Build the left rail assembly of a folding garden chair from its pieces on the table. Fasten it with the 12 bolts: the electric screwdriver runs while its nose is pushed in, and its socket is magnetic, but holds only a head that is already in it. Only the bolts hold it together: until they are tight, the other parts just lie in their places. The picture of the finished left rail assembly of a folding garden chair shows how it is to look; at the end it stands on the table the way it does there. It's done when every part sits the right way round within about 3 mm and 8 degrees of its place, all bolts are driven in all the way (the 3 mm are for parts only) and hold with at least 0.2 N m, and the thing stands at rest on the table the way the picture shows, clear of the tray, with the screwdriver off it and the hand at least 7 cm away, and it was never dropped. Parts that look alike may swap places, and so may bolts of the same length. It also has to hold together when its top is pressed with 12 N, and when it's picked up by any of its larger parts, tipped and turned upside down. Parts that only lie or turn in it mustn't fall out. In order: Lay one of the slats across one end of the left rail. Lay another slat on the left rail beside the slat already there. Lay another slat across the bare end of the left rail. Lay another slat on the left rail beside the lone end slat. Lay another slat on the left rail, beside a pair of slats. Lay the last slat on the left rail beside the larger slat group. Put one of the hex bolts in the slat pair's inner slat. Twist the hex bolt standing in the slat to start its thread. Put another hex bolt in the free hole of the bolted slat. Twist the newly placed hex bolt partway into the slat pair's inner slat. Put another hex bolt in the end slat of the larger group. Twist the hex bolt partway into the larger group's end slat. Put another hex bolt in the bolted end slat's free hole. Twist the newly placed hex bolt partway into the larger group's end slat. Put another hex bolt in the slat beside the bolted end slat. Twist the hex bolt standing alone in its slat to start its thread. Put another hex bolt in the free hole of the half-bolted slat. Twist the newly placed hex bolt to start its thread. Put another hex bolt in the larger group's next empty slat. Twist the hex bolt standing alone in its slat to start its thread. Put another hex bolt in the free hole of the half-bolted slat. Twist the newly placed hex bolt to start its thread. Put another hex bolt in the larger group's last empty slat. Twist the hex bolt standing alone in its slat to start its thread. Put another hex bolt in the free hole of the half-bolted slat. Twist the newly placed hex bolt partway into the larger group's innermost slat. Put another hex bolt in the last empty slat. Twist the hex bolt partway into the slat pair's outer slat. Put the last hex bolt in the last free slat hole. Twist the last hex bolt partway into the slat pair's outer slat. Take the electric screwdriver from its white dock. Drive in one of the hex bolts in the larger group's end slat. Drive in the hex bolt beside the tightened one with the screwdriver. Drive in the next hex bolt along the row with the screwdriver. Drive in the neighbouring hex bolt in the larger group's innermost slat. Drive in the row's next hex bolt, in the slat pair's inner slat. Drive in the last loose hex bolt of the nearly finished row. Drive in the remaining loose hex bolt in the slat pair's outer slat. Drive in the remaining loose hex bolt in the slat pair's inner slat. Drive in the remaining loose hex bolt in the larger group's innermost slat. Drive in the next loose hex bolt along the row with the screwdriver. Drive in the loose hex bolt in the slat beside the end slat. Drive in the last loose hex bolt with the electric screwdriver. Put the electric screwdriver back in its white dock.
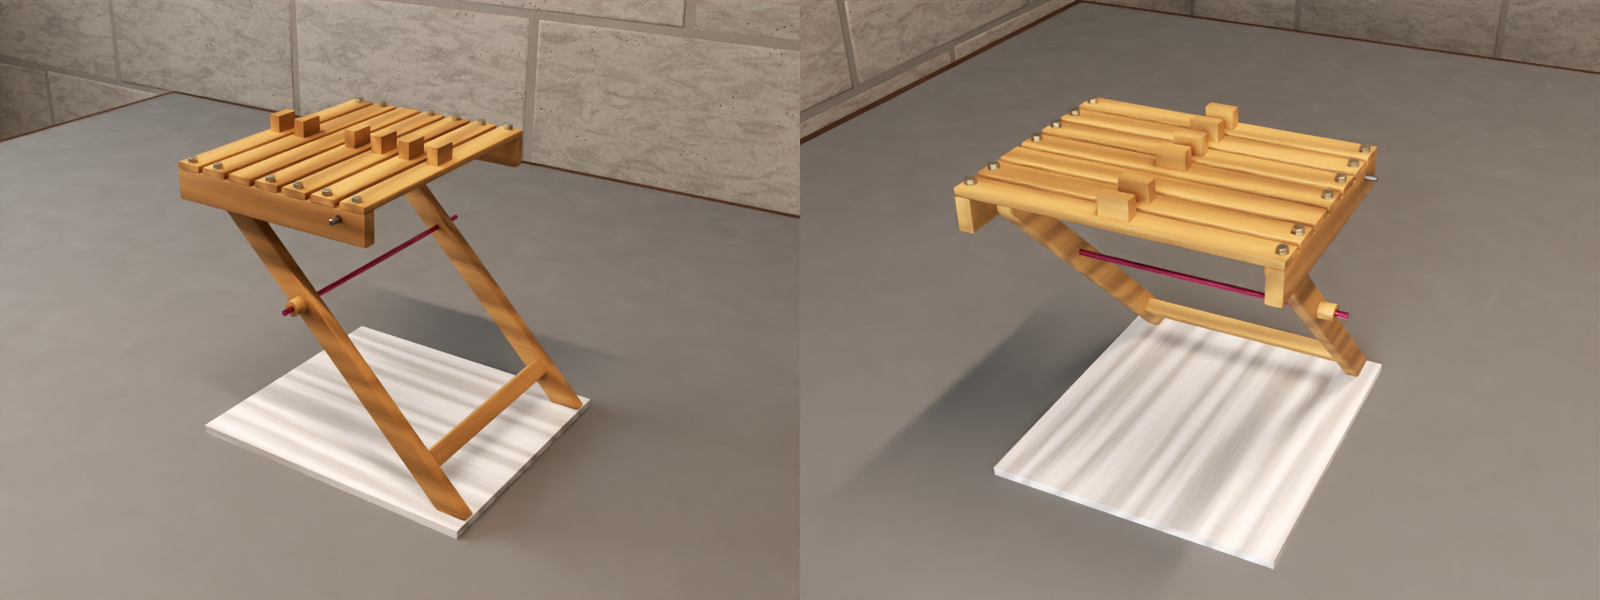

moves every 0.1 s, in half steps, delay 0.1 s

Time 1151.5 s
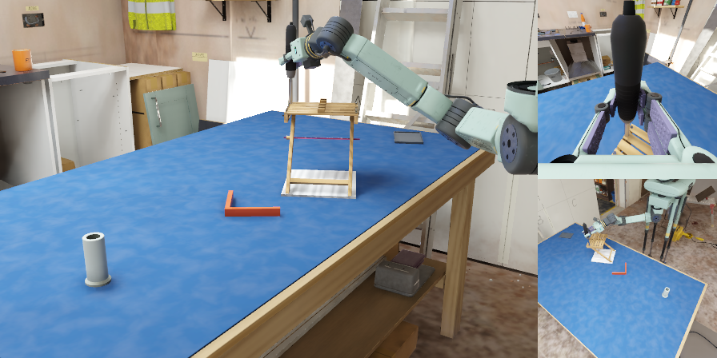C518 R515551662460533586590499543028e613581593

hold
hold
R500512500
hold
